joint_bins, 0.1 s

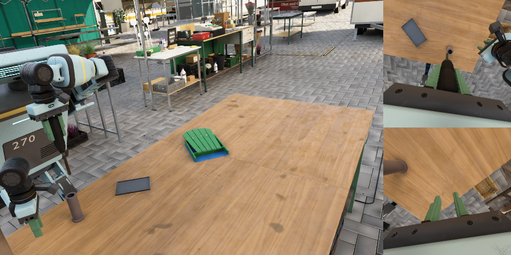R joints 102 46 -73 102 -100 97 -6, 515 -240 882, 0 0 -100, 87 -49 0, 30. L joints 143 2 -85 80 -67 100 82, 443 -62 1114, 0 0 -100, 0 -100 0, 31. Torso joints 389. Base. Camera 1331 -468 1484, -56 72 -41, 81 58 -9

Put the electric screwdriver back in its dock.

128 128 128 128 128 128 128 70 128 128 128 127 128 128 128 0 128 128 125 128
